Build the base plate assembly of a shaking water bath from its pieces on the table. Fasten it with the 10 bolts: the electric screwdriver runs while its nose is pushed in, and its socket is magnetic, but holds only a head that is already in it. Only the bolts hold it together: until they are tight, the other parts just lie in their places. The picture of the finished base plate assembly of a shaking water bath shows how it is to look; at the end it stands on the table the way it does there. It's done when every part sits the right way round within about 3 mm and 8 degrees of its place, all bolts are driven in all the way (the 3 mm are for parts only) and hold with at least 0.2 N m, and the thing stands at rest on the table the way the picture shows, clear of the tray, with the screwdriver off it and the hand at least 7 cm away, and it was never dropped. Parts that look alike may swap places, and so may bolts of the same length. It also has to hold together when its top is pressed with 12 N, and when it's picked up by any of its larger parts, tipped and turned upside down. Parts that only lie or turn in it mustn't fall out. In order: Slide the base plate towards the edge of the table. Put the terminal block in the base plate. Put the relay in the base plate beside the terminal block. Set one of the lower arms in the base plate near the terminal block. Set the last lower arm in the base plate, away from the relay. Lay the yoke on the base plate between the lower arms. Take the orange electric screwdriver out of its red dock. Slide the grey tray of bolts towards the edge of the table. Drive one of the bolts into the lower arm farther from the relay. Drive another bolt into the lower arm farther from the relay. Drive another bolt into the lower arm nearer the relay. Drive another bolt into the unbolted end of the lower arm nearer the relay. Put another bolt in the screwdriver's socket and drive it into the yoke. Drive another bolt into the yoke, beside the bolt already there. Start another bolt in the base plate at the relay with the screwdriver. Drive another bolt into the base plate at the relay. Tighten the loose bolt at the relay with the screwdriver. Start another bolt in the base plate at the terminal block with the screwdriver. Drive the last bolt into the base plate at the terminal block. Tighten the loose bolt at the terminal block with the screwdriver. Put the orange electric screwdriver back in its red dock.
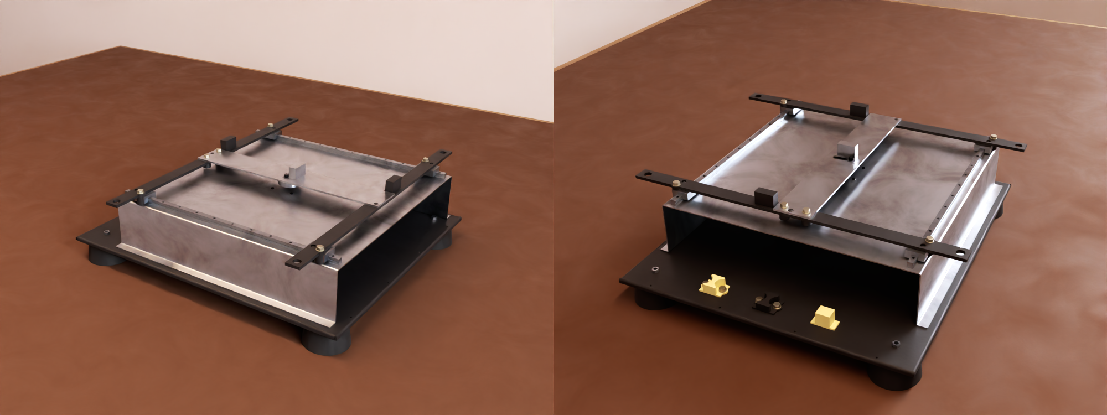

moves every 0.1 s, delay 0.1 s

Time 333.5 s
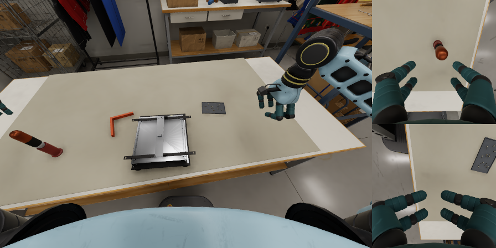C556 R576593321501600500484500599021t519481609i519519609m481519609r481481609e621559263 L330594313499600500513500401069t519543631i519457631m481457631r481543631e375556252 E500555

L515533487t500493500i500507500m500507500r500494500
L510542492t500490500i500510500m500510500
L505547497t500495500i500504500m500505500
L502545499t500496500i500505500m500505500r500495500
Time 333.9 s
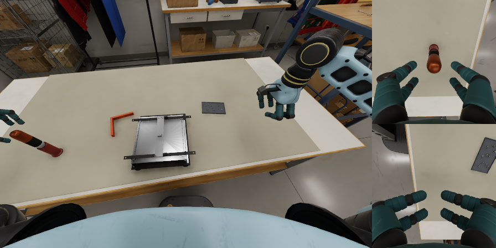C556 R576593321501600500484500599021t519481609i519519609m481519609r481481609e620559263 L335604309499600499513500401059t519537631i519462631m481462631r481540631e372554243 E500555

L500539499t500499500i500501500m500501500r500499500
L500530499t500491499i500514498m500513498r500487499
L500522499t500481496i500528493m500528493r500473494
L501515499t500476493i500536487m500536488r500464489
